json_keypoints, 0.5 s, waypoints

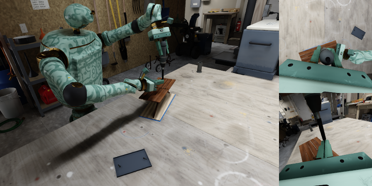R 607 7 191, 63 76 -16, 77 -64 0, 2. L 620 10 360, 31 -26 -92, -64 -77 0, 31. Base. Camera 782 -847 601, -30 82 -48, 95 31 -6
{"right": {"points": [531.7, -84.3, 210.3, 599.1, 13.5, 190.7, 615.8, -0.3, 190.8]}, "left": {"points": [583.1, 41.0, 470.3, 603.7, -9.5, 360.4, 636.2, 30.0, 360.3]}, "base": [0.0, 0.0, 0.000]}

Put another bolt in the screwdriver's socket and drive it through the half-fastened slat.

{"right": {"points": [532.0, -83.7, 211.0, 600.1, 13.8, 191.9, 615.5, 1.0, 192.0]}, "left": {"points": [584.2, 41.6, 470.9, 614.8, 2.7, 361.1, 627.5, 18.2, 361.0]}}
